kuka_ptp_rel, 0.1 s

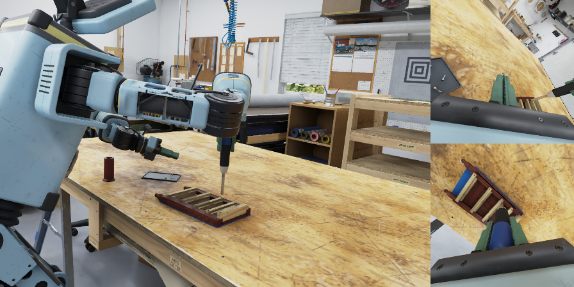R joints 104 49 -69 100 -96 103 -12, 517 -284 208, -1 0 -100, 87 -49 0, 32. L joints 94 28 -106 117 -16 -63 -51, 515 -12 123, 83 -47 -31, -27 -81 52, 2. Torso joints 418. Base. Camera -310 -1119 447, 67 72 -19, 74 -67 6

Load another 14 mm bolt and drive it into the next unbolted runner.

R: GRIP(0.1)
L: PTP_REL {A1 0.58, A2 -1.19, A3 -2.21, A4 -0.43, A5 -4.31, A6 -2.11, A7 -4.36}
L: GRIP(3.3)
